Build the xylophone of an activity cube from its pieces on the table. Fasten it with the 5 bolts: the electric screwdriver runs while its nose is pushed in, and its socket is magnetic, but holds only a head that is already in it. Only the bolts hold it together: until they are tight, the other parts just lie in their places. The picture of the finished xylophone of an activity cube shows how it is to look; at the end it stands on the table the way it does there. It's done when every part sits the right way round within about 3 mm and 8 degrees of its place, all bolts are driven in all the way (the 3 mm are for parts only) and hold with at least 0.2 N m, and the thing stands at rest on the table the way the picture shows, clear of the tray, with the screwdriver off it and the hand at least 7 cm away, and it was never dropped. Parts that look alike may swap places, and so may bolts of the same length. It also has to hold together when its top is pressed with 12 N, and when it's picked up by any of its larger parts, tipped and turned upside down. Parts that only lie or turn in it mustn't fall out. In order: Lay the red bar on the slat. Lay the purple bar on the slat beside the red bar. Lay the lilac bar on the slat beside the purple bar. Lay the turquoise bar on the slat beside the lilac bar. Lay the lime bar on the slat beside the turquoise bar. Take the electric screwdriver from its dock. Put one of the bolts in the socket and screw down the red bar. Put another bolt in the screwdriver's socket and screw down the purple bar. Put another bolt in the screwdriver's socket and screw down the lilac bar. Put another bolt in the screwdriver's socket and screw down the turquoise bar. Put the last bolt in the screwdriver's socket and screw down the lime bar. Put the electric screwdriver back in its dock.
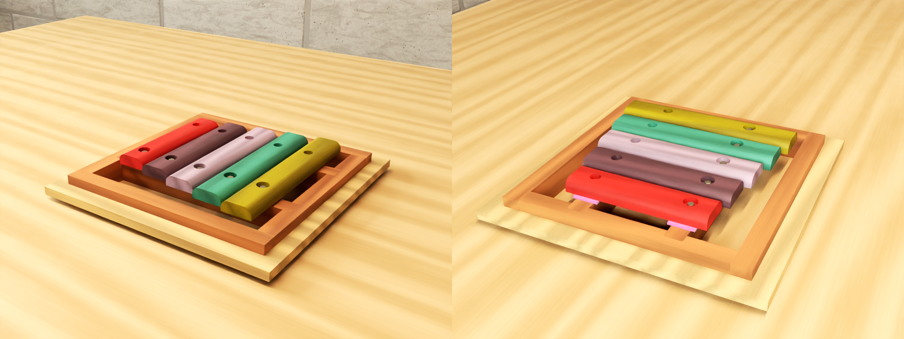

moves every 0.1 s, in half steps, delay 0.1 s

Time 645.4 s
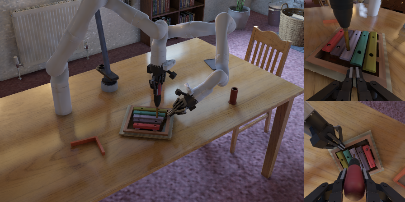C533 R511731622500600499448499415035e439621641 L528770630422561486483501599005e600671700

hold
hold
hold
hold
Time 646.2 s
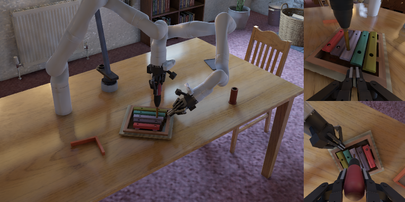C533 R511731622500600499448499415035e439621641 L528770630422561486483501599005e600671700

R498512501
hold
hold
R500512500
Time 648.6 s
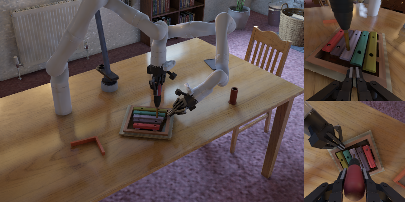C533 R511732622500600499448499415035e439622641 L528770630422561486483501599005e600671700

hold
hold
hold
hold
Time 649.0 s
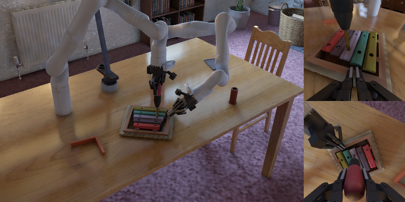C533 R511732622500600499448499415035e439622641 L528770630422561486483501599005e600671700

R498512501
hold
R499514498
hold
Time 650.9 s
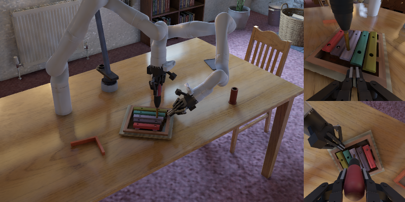C533 R511732622500600499448499415035e439622641 L528770630422561486483501599005e600671700

R497498500
R497490500
R497480500
R500468500
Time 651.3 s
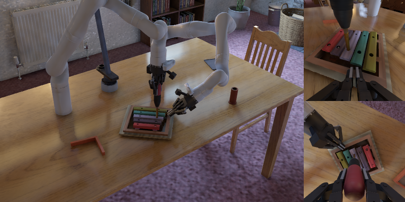C533 R510731622500600499448499415035e438621641 L528770630422561486483501599005e600671700

R502466499
R500478500
R500488500
hold
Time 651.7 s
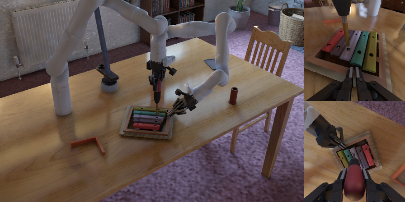C533 R510726622500600499448499415035e437620641 L528770630422561486483501599005e600671700

hold
hold
hold
hold
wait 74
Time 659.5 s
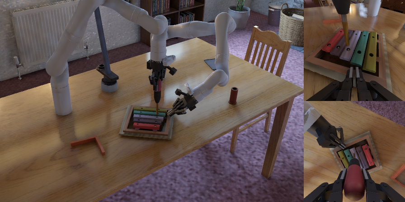C533 R511726622500600499448499415035e437620641 L528770630422561486483501599005e600671700

hold
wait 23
R500494500 L501500502
R500486503 L505486503
R502474509503506495500 L518466511507496499500
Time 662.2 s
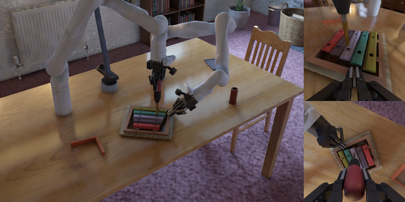C533 R510725622500600499448499415035e437620641 L528770630422561486483501599005e600671700

R508464525508518485500 L534446523517486498500
R512460540514528477500 L543444540530476498500
R513460558520534472500 L545458551541466498500
R516462566526538469500 L543472558548458497500
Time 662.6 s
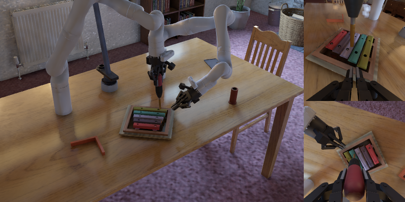C533 R512718628512599506436512424035e426614642 L535760637425564486471486595005e596657708

R518468572529540469500 L541482562551456498500e462430526
R518476569529538472500 L540486561551456498503
R519486564526530478500 L537492560548454497500
R518494548521522484500 L536496562547454496500
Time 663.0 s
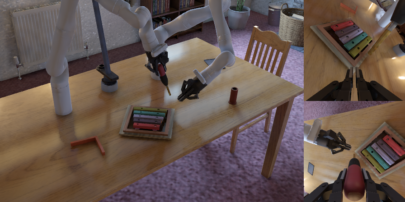C533 R516713642536592519424540449035e414609644 L543756649430570487443455569007e588643714

R516506534515514490500 L536498562547454496500
R513514521 L533498562547452496500
R509514511503502497500 L536500565544450496500
R505508503e508502506 L536500565544450496500
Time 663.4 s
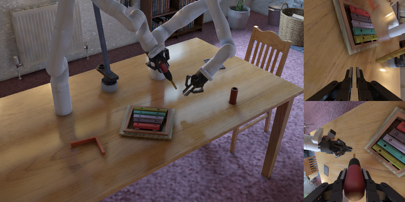C533 R519714649543587523422549460035e414609644 L550755661435575488426441532007e582636717

L537502563544450496500
L534502563541450496505
L534504563541448496500
L534502563540446494500
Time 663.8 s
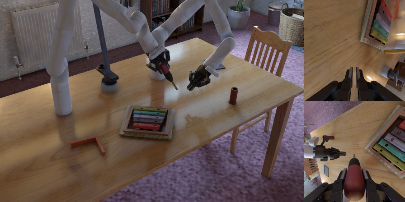C533 R520716649543587523423549460035e415610645 L558756676442581489422441476007e574628720

L536502565540446494500
L537502566537446494500
L536502565537446494500
L537502563536444495500
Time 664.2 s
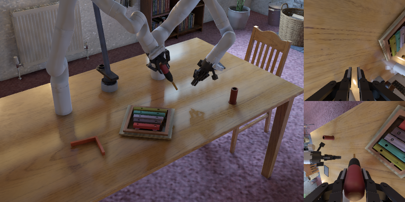C533 R520715649543587523423549460035e415610645 L566757690449586491440457433012e569623722

L537502563534444494500
L538500565534444494503
L537500563532444494503
L536502565532442494503
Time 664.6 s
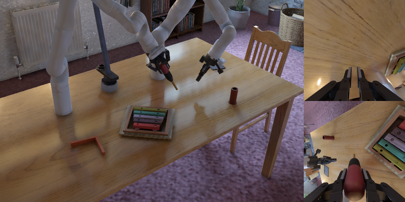C533 R520715649543587523423549460035e415610645 L574757704456589492474479406012e566621723

L536502562530440492494
L534500560529440493500
L536500562527440495500
L537502563526440493505
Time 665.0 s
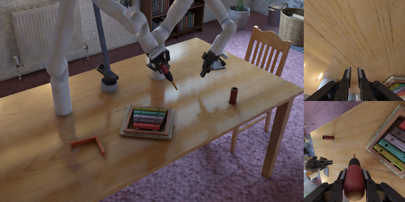C533 R520715649543587523423549460035e415610645 L582757717463593493518500402009e564620724

L537502563526440493500
L537502563525438492500
L537502563522438491500
L536500565522438491500
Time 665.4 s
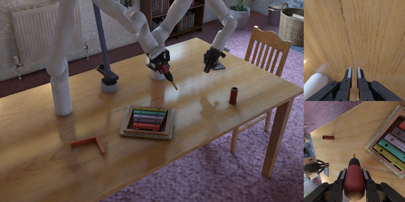C533 R520715649543587523423549460035e415610645 L590758731471595495561514422010e565620724

L538500565520438493500
L537502563519436491500
L536504565517436493500
L534502563516436491500
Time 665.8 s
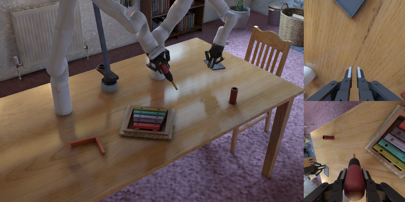C533 R520715649543587523423549460035e415610645 L597758745478597496590519461010e568622724

L534500563515436490500
L534500563513436491500
L538502565511436491500
L538504565511434491500
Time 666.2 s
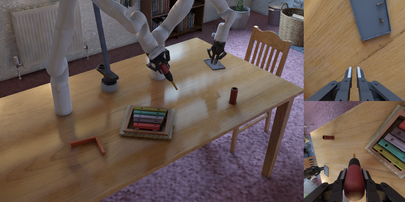C533 R520715649543587523423549460035e415610645 L604758759486599497599515509010e572625725

L537506566511434491500
L537506566508434491500
L537510563506436489500
L537516566505440490500
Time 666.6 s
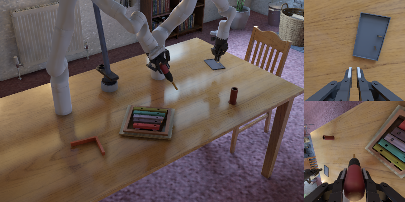C533 R520715649544587523423549460035e415610645 L611759772492600498586508550010e578629726

L540524569503448492500
L531532563502460493500
L522538537500480494500
L512538516500494497500
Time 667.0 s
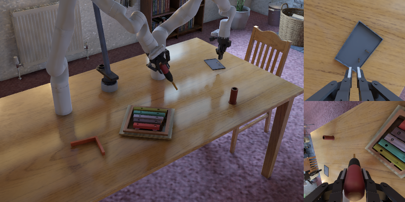C533 R520715649544587523423549460035e415609645 L618764786498600499561502579010e588636731

L504528505
L500518500
hold
hold
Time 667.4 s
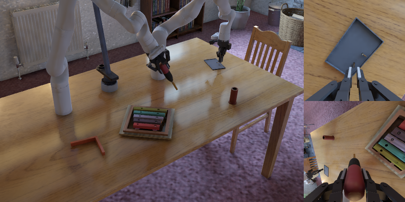C533 R520715649543587523423549460035e415610645 L620770788499600499558501581010e592640734

hold
R500498500
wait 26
L500500500501500502500
L498502501505500506500
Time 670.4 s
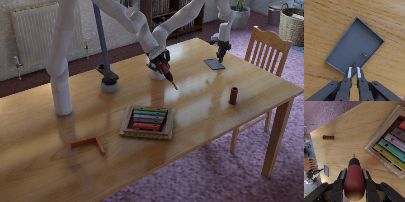C533 R520715649543587523423549460035e415610645 L620770788499600500559501581010e592640733

L497506503509500513500
L494508502517500522500
L495508504524502530500
L496510501525502534500
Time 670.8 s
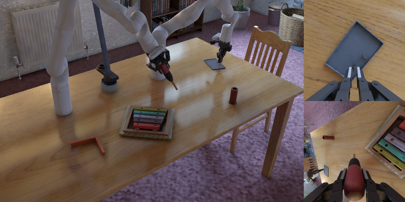C533 R520715649543587523423549460035e415610645 L619771788488599508559500581010e597649723

L495510504522502531500
L497510503515502524500
L497508503510500515500
L498510501507500508500
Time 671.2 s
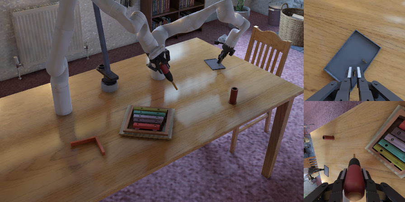C533 R520715649544587523423549460035e415610645 L618773789469592522560501580010e602662715

L502512499
L500512500
L498510501
L497508500
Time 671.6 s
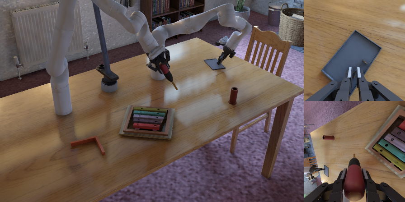C533 R520715649543587523423549460035e415610645 L618775789467591524560501580010e603665714

L500504500500500500490
L500502500
hold
hold
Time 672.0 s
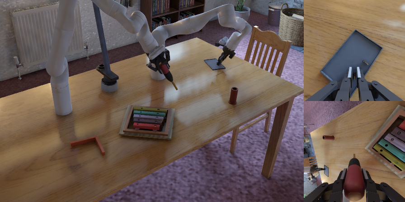C533 R520715649543587523423549460035e415610645 L618776789467591524560501580006e603665714

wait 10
L499500498
L495500497
L490498495
L492498497
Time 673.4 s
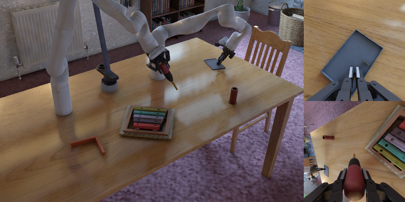C533 R520715649543587523423549460035e415610645 L617776789467591524560501580006e603664713

L495500497
L493502498
L495502497
L495502497498500501514
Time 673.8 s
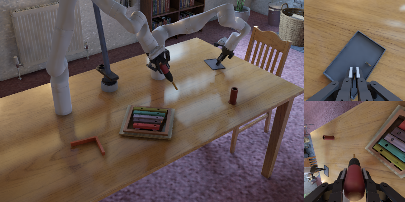C533 R520715649543587523423549460035e415610645 L616776788467591524560501580006e602664713

L497502497498500501506
hold
hold
hold
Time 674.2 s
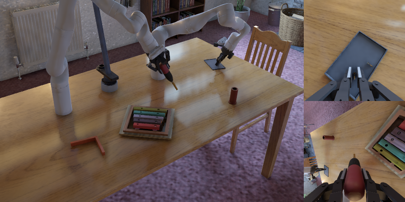C533 R520715649543587523423549460035e415610645 L616776787467591523560501580012e602663713

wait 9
L500498500499500498500
L501490502499500496500
L503484500492500488503
L506484498482500476500e476438537
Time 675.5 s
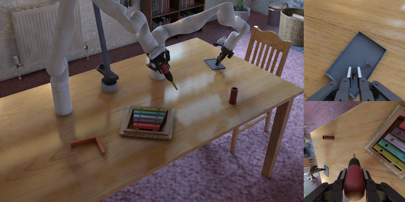C533 R520715649543587523423549460035e415610645 L616774788469592523560501580012e601662713

L507490496476500470500
L511494491477500467495
L509496492481500472500
L506498495486498481500
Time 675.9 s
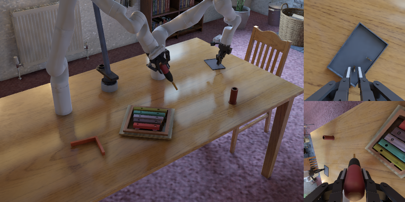C533 R520715649543587523423549460035e415610645 L618773786491599506560501580011e595645726

L505498496491500487500
L503500497495500491500
L503498500495500494500
L500500497496500495500
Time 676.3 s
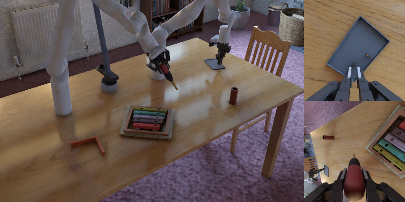C533 R520715649543587523423549460035e415610645 L618773786498600500560501580010e593641731

hold
hold
hold
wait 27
L502504499500498500500
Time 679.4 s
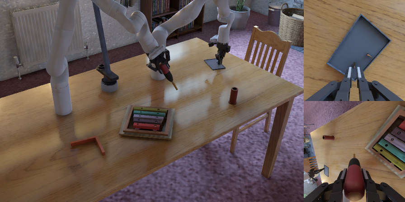C533 R520715649543587523423549460035e415610645 L618773786500600500560500580010e592641732

L502510499500496500500
L502516499500496500500
L501516502500496500500
L500514500
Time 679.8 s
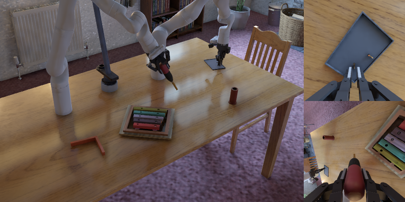C533 R520715649543587523423549460035e415610645 L619775785500600500558500582010e594643732

L500510500
L499508498
hold
L500504500
L500506500500500500489
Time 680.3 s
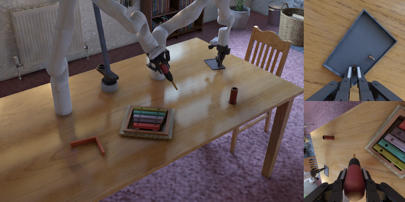C533 R520715649543587523423549460035e415610645 L619777785500600500557500582011e594643732

hold
hold
hold
L501500502
hold
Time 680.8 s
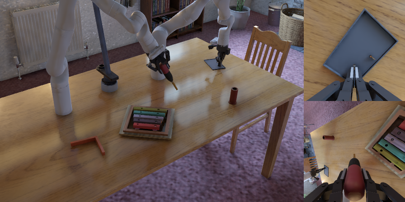C533 R520715649543587523423549460035e415610645 L619777785500600500557500582001e594643732

hold
L500504500
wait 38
L500496500
R500498500503504500500 L500482500
R500498500505510503500 L498456494498508501500
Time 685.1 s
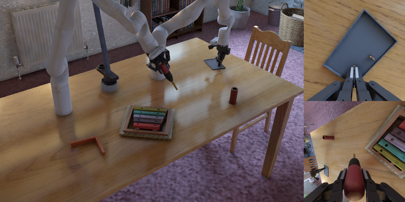C533 R520715649544587523422549461035e415610645 L619775785500600500557500582001e594642732

R500498500508516503500 L494434484497520503500
R501498502508516503500 L489432472497536505500
R500498500510518505500 L478448463495552510500
R500498500508516503500 L474464456491564511500
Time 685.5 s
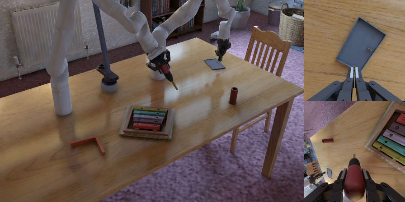C533 R520716649543587523416548474035e415610646 L616762780496600498576504565001e585633730

R499498498507512502500 L473474452489566509500
R498498501504508502500 L473482452489566509500
R500498500503506500500 L471488449488566508500
L472490447487566506500
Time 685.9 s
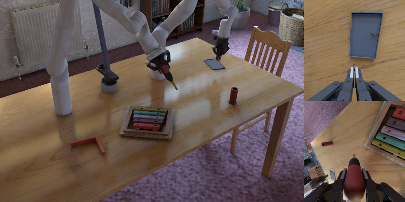C533 R520716649544587523414548482035e415610646 L611758770488599494597513521001e578628731

L471492446484564506500
R499496498500500500500 L471494446484564506500
L471494449483564505500
L471496449481564503500
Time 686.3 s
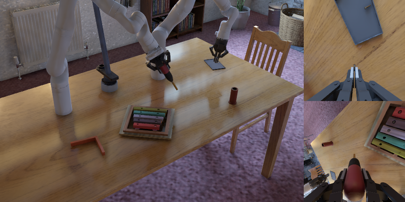C533 R520716649544587523414548482035e415610646 L605757758481598490595516472001e574624732

L471498449481562503500
L471500449479562503500
L471500449477562501500
L472500450477562501500
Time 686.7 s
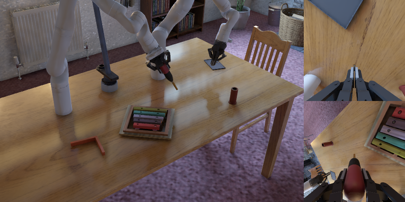C533 R520715649544587523414548482035e415610646 L600757748474596487575511434001e572623734

L472502447476562500500
L472500447473560500500
L471500446473560500500
R500498500 L472498447472560498500
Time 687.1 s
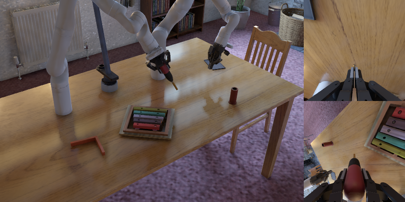C533 R520716649544587523414548482035e415610646 L594757736468593483537496407001e571622736

L472498447472560498500
L474500449469558498500
L475502447468558497500
L474502449468556497500
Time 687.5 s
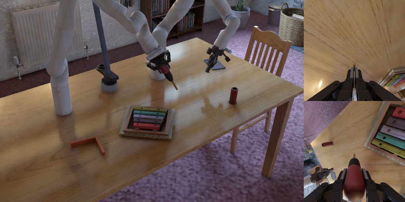C533 R520716649544587523414548482035e415610646 L588757725461590480493475403001e572622738

L471500449468556497500
L471500449465556496500
L471500449463556495500
L474500449462554493500
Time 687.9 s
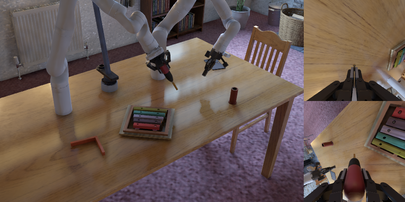C533 R520716649544587523414548482035e415610646 L581757712454585475450452428001e575624741

L474500449461554495500
L474500449461552495500
L472502447459552493500
L472500447458552492500
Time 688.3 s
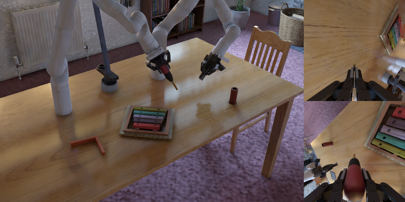C533 R520716649544587523414548482035e415610646 L575757701447580471426440469001e579627743

L472500447458550492500
L471500449457548490500
L469500450457548490500
L471500451455548489500
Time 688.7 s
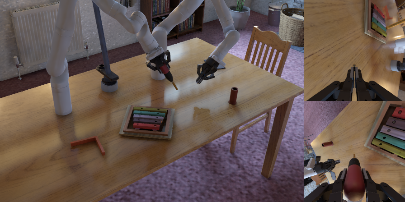C533 R520716649544587523414548482035e415610646 L569757690442575468419444517001e585632746

L469500450454548490500
L466500450454546490500
L465502451453544488500
L463502452451542487500
